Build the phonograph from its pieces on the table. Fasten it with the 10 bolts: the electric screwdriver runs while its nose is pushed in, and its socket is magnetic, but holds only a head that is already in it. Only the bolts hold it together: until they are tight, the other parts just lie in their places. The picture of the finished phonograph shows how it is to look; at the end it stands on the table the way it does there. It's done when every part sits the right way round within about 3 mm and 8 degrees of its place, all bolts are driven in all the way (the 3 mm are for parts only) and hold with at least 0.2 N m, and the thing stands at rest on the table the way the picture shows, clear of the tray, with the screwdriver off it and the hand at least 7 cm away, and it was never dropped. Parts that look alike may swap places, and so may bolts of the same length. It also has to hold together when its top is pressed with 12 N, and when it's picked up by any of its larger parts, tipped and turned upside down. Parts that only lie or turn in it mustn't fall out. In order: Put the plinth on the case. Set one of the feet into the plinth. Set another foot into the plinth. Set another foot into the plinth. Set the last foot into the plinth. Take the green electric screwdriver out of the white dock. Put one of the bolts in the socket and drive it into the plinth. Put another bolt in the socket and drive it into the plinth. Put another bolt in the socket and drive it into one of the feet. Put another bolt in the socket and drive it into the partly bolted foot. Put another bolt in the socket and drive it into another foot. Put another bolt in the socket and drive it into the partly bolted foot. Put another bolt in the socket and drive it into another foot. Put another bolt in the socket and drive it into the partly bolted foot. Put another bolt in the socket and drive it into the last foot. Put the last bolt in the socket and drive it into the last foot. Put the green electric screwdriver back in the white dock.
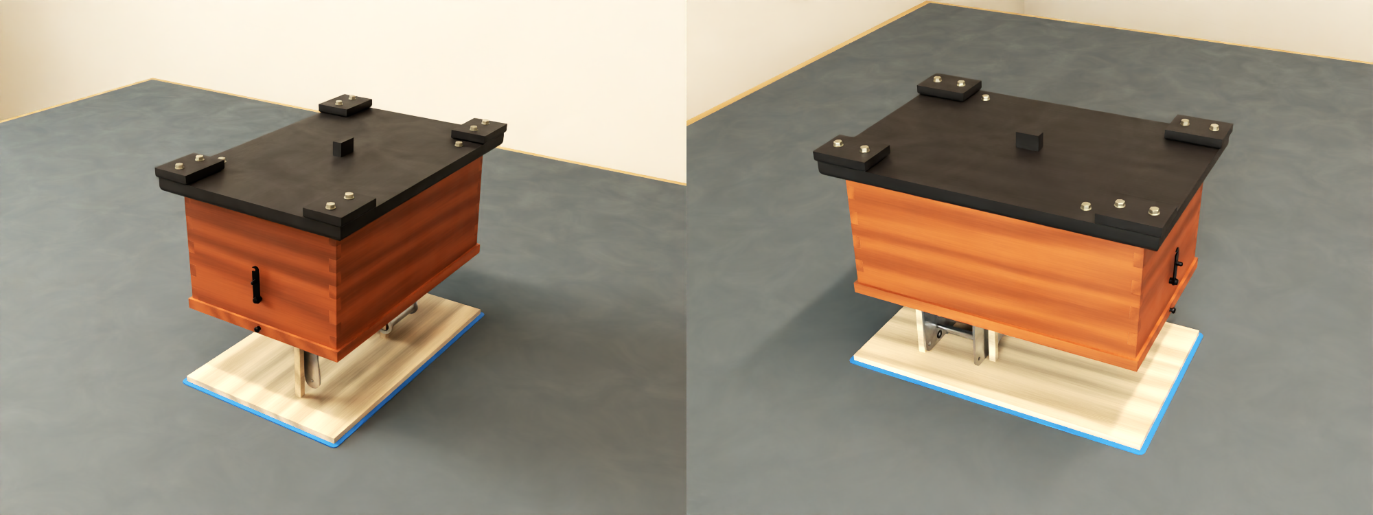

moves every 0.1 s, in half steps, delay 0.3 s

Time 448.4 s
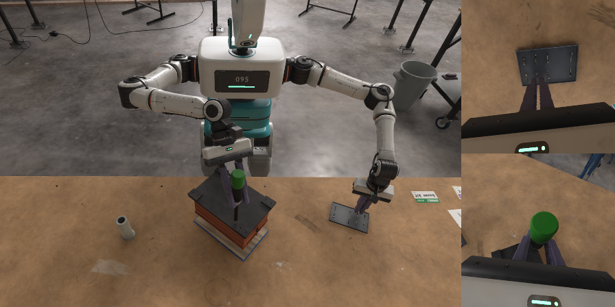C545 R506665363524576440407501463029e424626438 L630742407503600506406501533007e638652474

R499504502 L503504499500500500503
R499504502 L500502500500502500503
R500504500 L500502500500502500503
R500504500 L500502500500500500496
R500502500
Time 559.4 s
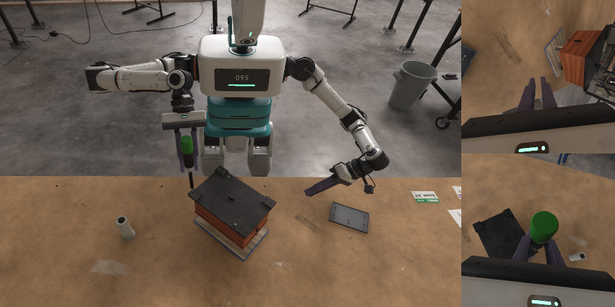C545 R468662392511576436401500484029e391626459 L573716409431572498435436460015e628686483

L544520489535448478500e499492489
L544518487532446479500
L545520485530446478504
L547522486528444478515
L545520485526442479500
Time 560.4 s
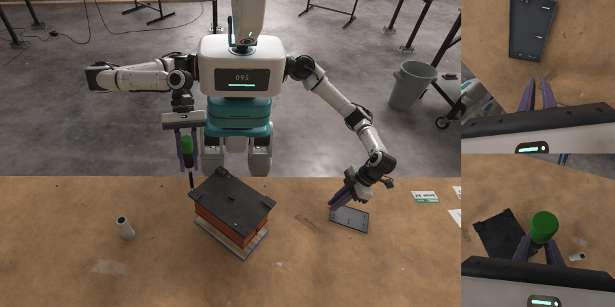C545 R468662392511576436401500484029e391626459 L597728403465594499503500400024e629679476

L542518486511438478500
L542520486509438480500
L541520490506444481500
L534524492506452483500
L525528493502464486500
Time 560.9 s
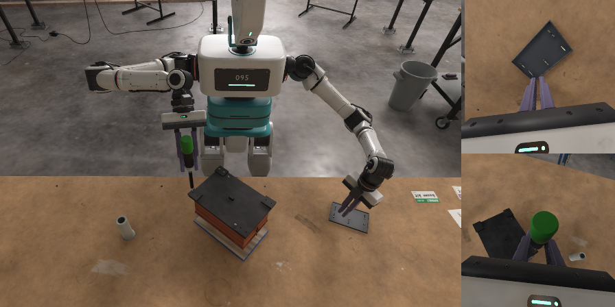C545 R468662392511576436401500484029e391626459 L609733399485599499558508419009e627679473

L516528495501478492500
L506522500501490496500
L501514503
hold
L500502500
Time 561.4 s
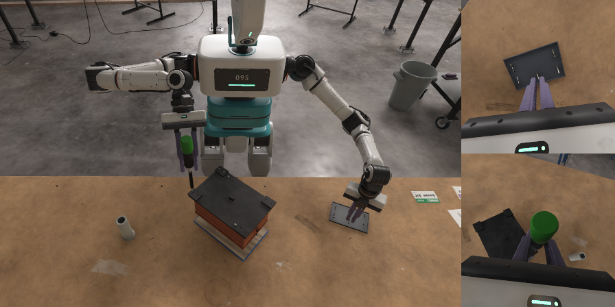C545 R468662392511576436401500483029e391626459 L617740397498600500585501448009e624680471

hold
hold
hold
hold
hold
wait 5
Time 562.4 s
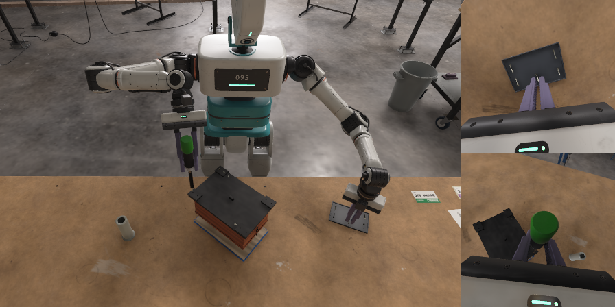C545 R468662392511576436401500484029e391626459 L617741397499600500586501449009e624681471

hold
hold
hold
hold
hold
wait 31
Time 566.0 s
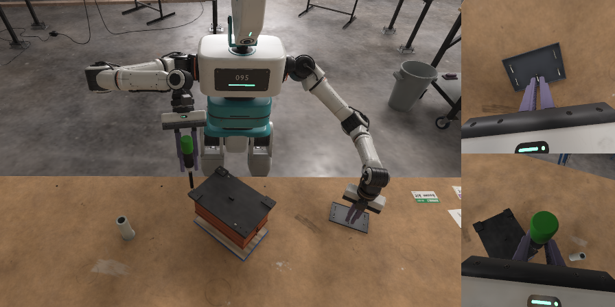C545 R468662392511576436401500483029e391626459 L617741397499600500586501449009e624681471

hold
hold
hold
hold
hold
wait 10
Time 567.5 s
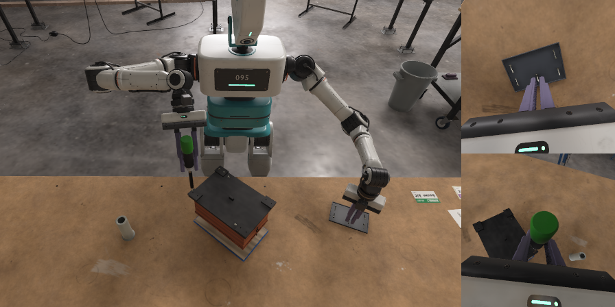C545 R468662392511576436401500484029e391626459 L617741397499600500586501449009e624681471

hold
hold
hold
hold
hold
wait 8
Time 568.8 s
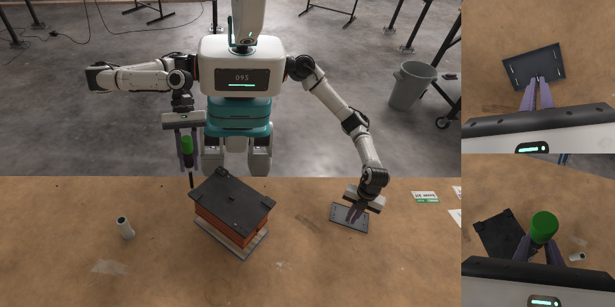C545 R468662392511576436401500484029e391626459 L617741397499600500586501449009e624681471

hold
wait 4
R499500502 L500504500495502503500e503510511
R499504502 L499508497486502506500
R501506503 L499514497481502507500
R501510503 L499514497483502507503
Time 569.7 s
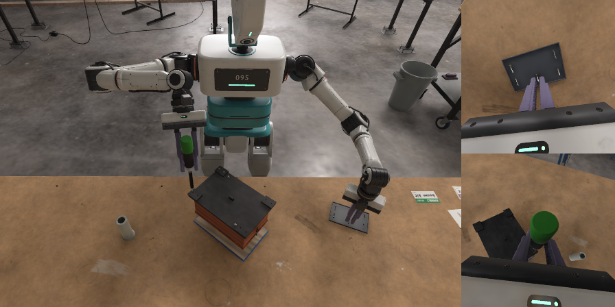C545 R468662392511576436401500483029e391626459 L617742397499600500586501449009e624681471

R499512502 L500514500490502505503
R499508502 L500510500497502503503
R499506502 L500506500500500500495
R500504500
R500504500
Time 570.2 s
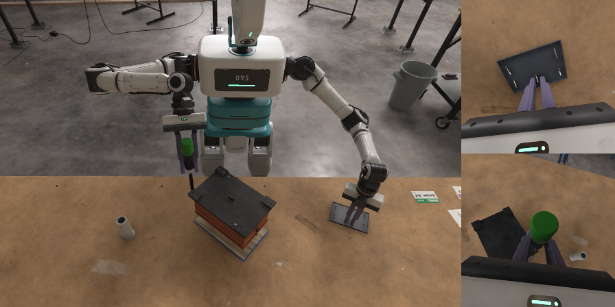C545 R468665392511576436401500484029e391627459 L616745396494599487585499447012e627684479

R502502501
R502502501
L501502503504500499500
L501504503512500495500
L501506503517500493495
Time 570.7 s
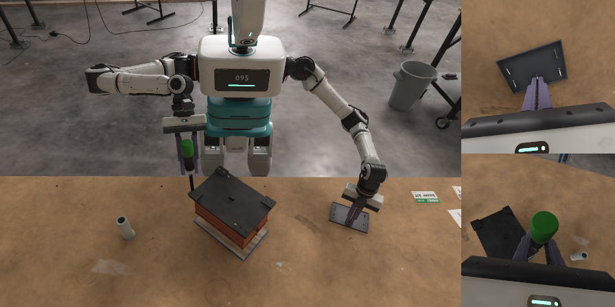C545 R468667392511576436401500483029e391628459 L616745396494599487585498447004e627684479

L501508503515500492500
R500498500 L501508503510500495500
L501506503507500498500
hold
hold
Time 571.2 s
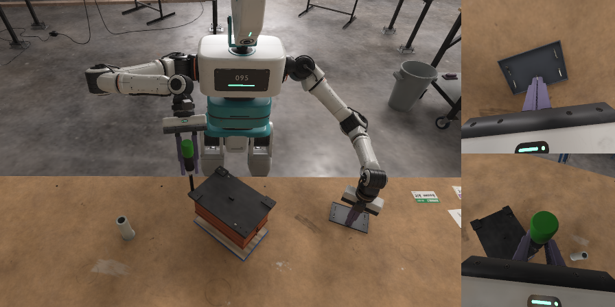C545 R468667392511576436401500484029e391628459 L617746396498600498585500447001e624683473

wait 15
L501504503
R500502500 L501498503
R499504502 L499490502500502500500
R499506502 L496476501499508502500
R499508502 L489468503498516506500
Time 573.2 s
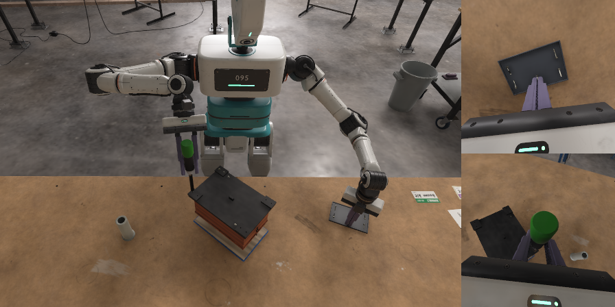C545 R468667392511576436401500483029e391628459 L617746397499600500585501447002e623683471

R500510500 L479466506496530511500
R502510501 L470470509495542515500
R500512500 L458476512494554519500
R500512500 L453480514493560521500
R500510500 L451480514491562522500
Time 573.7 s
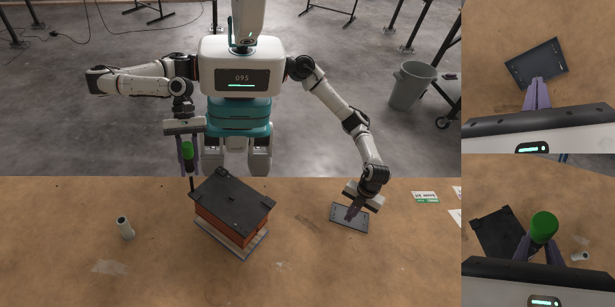C545 R468669392511576436401500484029e391629459 L613739398493600498574504433002e625681472

L452478512487562521500
L454476512485560520500
R500510500 L454478512482560522500
L454478512480560523500
L454478512478560522500
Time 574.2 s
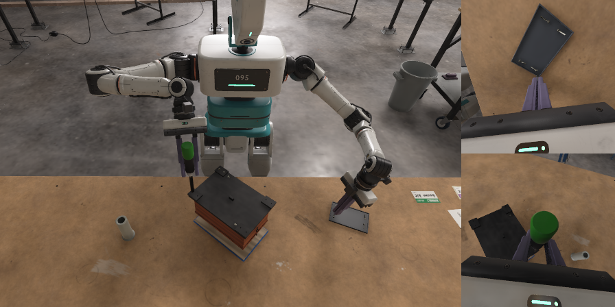C545 R468669392511576436401500484029e391629459 L601733401474596498525505403002e628680475

R500510500 L454478512474558521500e499510510
L454478512472556520500
R500510500 L452478512470554522500
L452476512467554523500
L453476514465554522500
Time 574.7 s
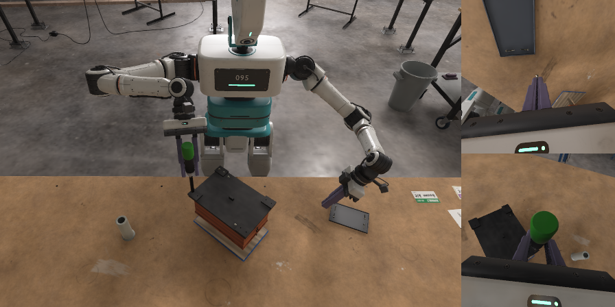C545 R468669392511576436401500484029e391629459 L589727405454589498471483406002e629681478

R500510500 L454476512464552522500
L454478512462550521500
L454476512459548523500
R500510500 L454476512457546522500
L456476511455544521500e486526510
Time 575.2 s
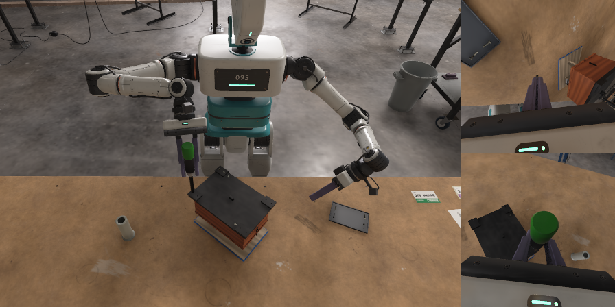C545 R468669392511576436401500484029e391629459 L576720408437577498438448441002e629684482

Re499498502 L456476513453542521500
R500510500 L455478515451540522500
R500510500 L456476513451538522500
L456476513449536521500
L456476511446534523500
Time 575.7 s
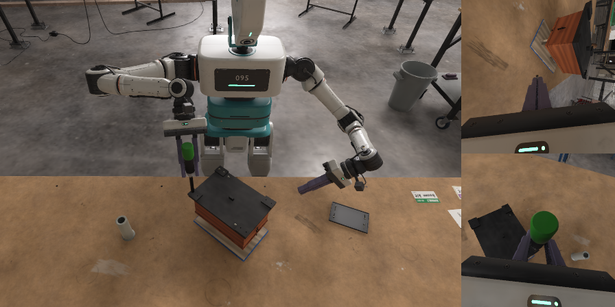C545 R468670392511576436401500484029e391629459 L563713411422563498437422497002e626689485

R500510500 L456474513446532523500
L456474513445528522500
L458474514443526521500e467534512
L456474513441524521500
R500510500 L456474511441522521500
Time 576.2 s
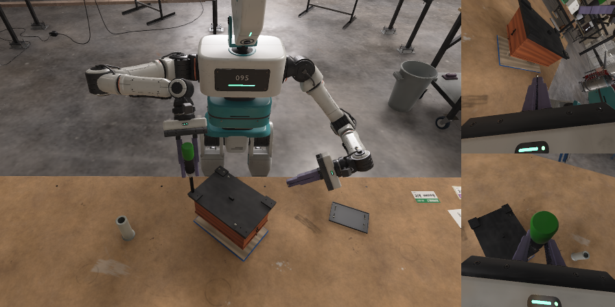C545 R468670392511576436401500484029e391628459 L551706414411545498461425554002e621696488

L456474511440520523500
L456476511441518521500
R500510500 L456476511443514521500
L456476511448510519500
L459482510460508514500
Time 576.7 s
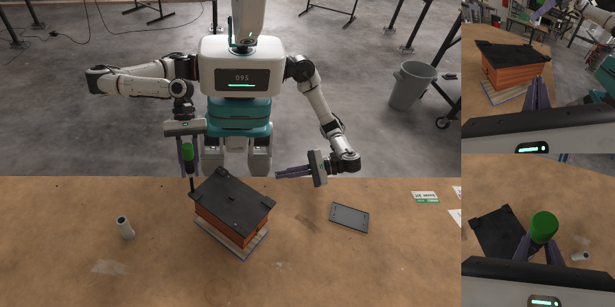C545 R468670392511576436401500484029e391629459 L539699418403525497488463592002e612705491

L466488508472506510500
R500510500 L476494503486504506500
L487498500e486506498
L496500499500500500500
R500510500
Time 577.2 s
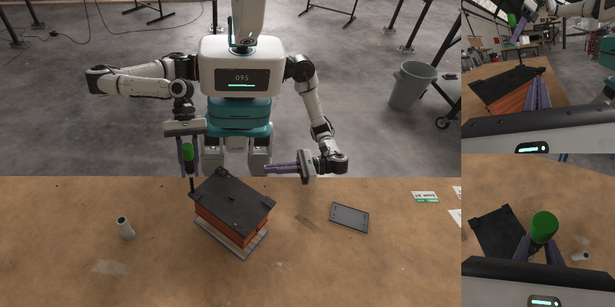C545 R468670392511576436401500484029e391629459 L529694420401511498498500600002e602711492

hold
R500510500
hold
R500510500
hold
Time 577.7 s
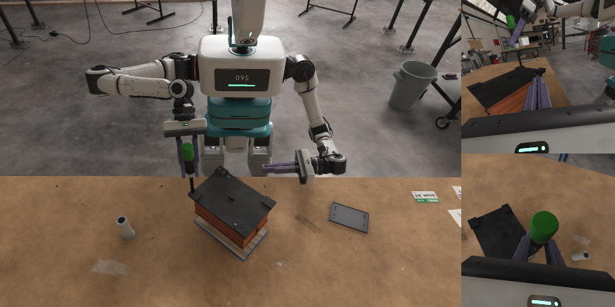C545 R468670392511576436401500484029e391629459 L528693420401510498498501600002e600712492

R500510500
hold
R500510500
hold
R500510500
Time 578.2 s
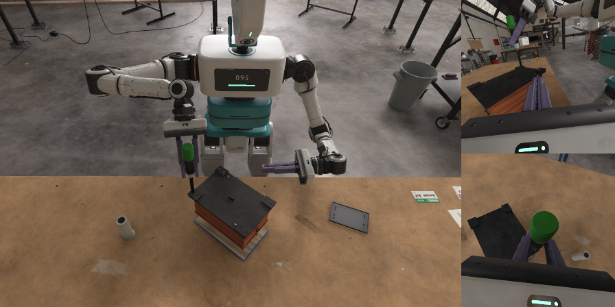C545 R468671392511576436401500484029e391629459 L528693420401510498498501600002e600712492

R500512500
hold
hold
hold
hold
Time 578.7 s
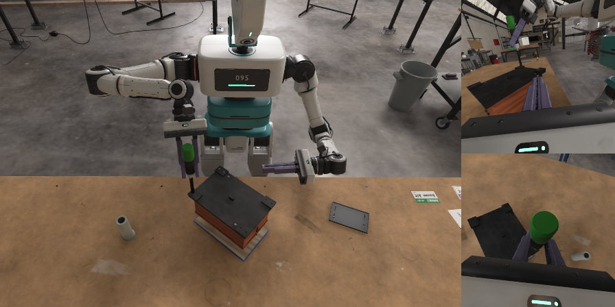C545 R468671392511576436402500483029e390629459 L528693420401510498498501600002e600712492

hold
hold
hold
R500512500
hold
hold
R500512500
hold
hold
hold
hold
hold
R500514500
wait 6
R501516498
hold
hold
hold
hold
hold
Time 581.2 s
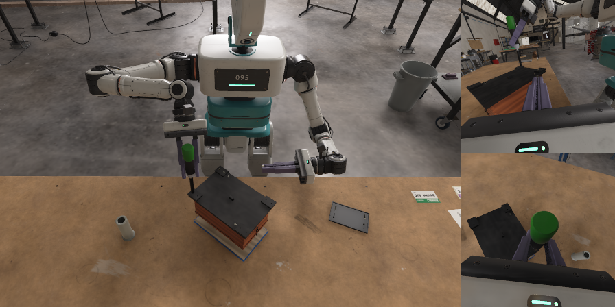C545 R468671392511576436401500484029e391629459 L528693420401510498498501600002e600712492

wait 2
R500514500
R500510500
R500504500
R500496500
R502486501
R504476501
R515460505500496500500 L499500502498500499500
R536460514500490500500
R557468518500486500500
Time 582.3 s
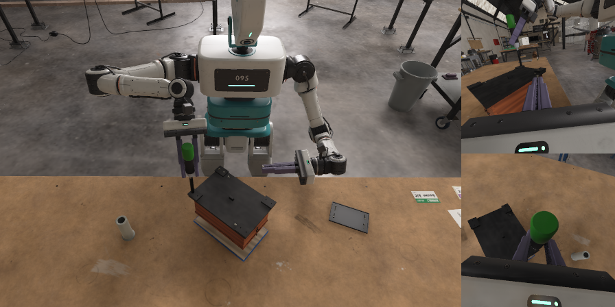C545 R468669392511576436401500484029e391629459 L528694420401510498498500600002e600712492

R577476527500480500500
R593482532500476500500e540476469
R600488536498474499500
R602490537500474500500
R603490540501474498500
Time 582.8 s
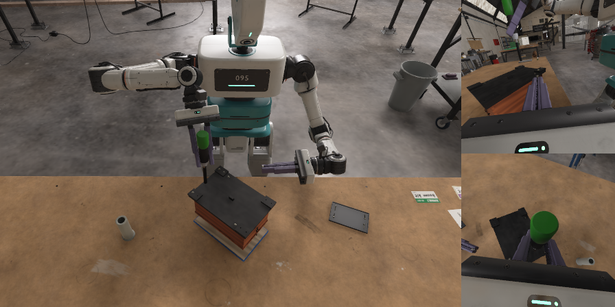C545 R483661397519576438404500471029e396624455 L528694420401511498499501600002e600712492

R603488540501474498500
R601488539501474498500
R597488538500474500500e560480475
R591488538498476499500
R579492534499478497500
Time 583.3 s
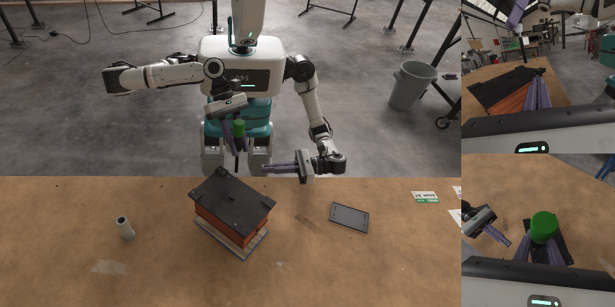C545 R510658408533576444414500449029e412618445 L528694420401511498499501600002e600712492

R561500526501484498500
R539504517501490498500
R518504508
R505504504500498500500
hold
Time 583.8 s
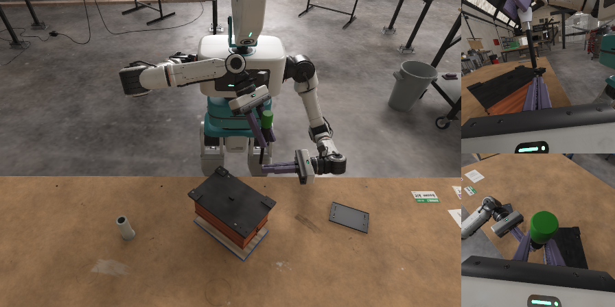C545 R531657417543576452425500434029e427615440 L528694420401511498498501600002e600712492

hold
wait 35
R500502500
R500506500
R500510500
R498510499 L500498500
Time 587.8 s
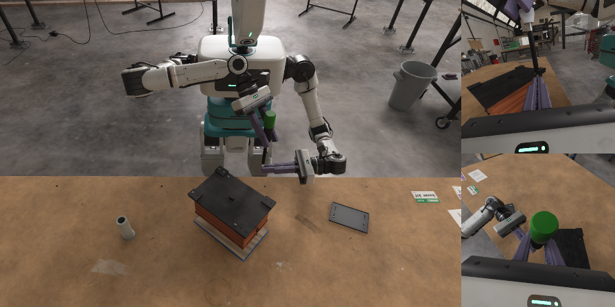C545 R532658417544576452426501433029e429615439 L528694420401511498498501600002e600712492

R498510499
R498508499
R499510502
R499510502
R501512503
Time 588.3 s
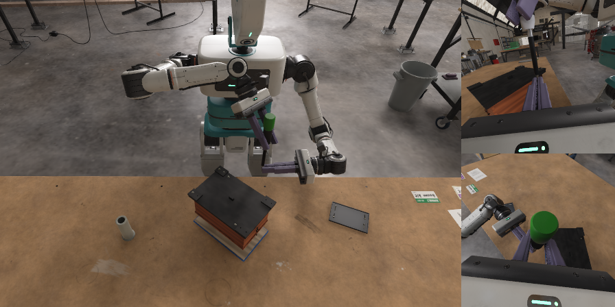C545 R532660417544576452426500433029e429617438 L528693420401511498498501600002e600712492

R501514503
R501514503
R500514500
hold
hold
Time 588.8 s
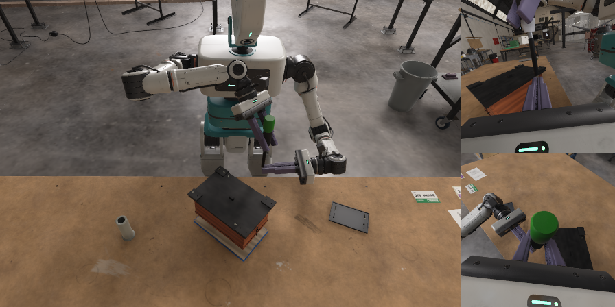C545 R532662417544576452426500433029e429617438 L528694420401512498499501600002e601711492

hold
hold
hold
hold
hold
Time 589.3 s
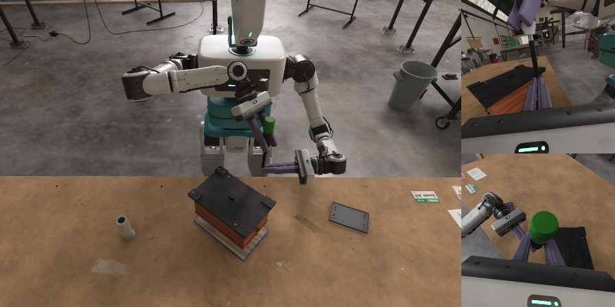C545 R532663417544576452426501433029e429618438 L528694420401512498499501600002e601711492

L500498500501500503515
R499502502 L500498500501500503513
R500498500
R500498500
hold
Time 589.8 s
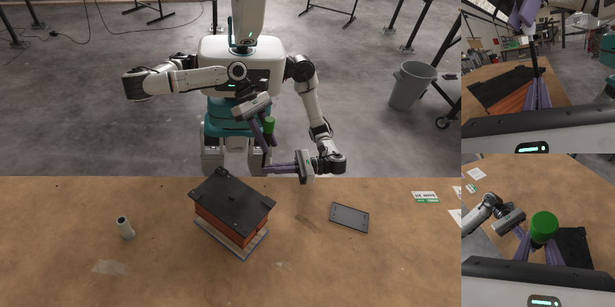C545 R532663417544576452426501433029e429618438 L528694420401511499499501600002e601711492

hold
hold
hold
hold
hold
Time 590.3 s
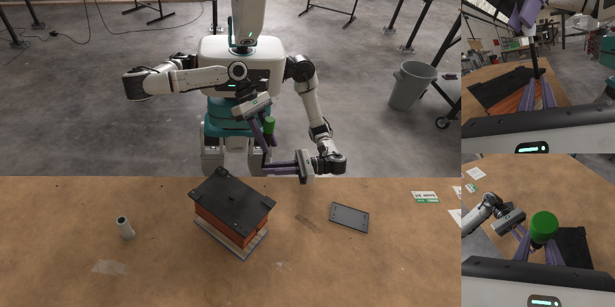C545 R532663417544576452426501433029e429618438 L528693420401510499499501600015e600712492

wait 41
L502500501
L506500500
R496494499 L517502499
R492488498500502500500 L527504500501500498500
R478484491500506500500 L539510498504498493500
R459484483500512500500 L551518493511496487500
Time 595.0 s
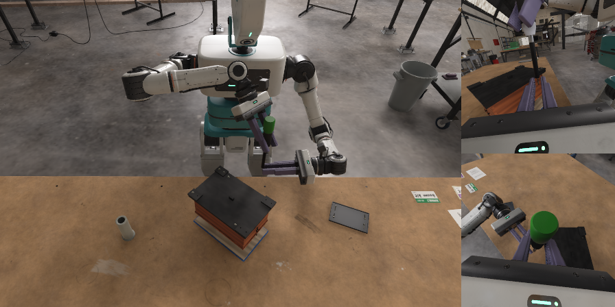C545 R532663417544576452426501433029e429618438 L528694420401510499499501600015e601711492

R437488473500516500500 L563528489520496477500
R419494463500520500500 L572538485528494467500
R409498458500522500500 L579546483534490459500
R407500455500524500500 L581548482538486453500e552450477
R405500455499526502500 L584552481539484452500
